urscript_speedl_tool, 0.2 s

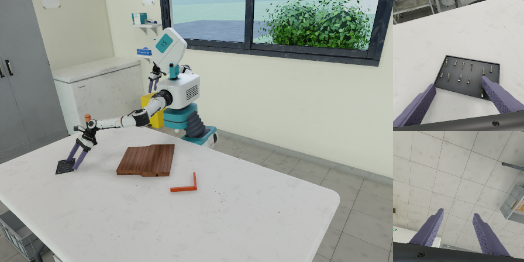R -418 731 2360, -30 94 16, -47 0 -88, 66. L -768 855 1396, -53 74 -42, -63 -1 78, 104. Base. Camera 875, -2 44 90, 100 4 0

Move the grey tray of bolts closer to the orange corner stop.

speedl(in_tool([0.000, 0.000, 0.000, 0.00, 0.00, 0.00]), a=5) # right
rq_move(123) # right
speedl(in_tool([-0.039, 0.010, -0.063, 0.00, 0.00, 0.00]), a=5) # left
rq_move(47) # left
set_base([0.000, 0.000, 0.00])
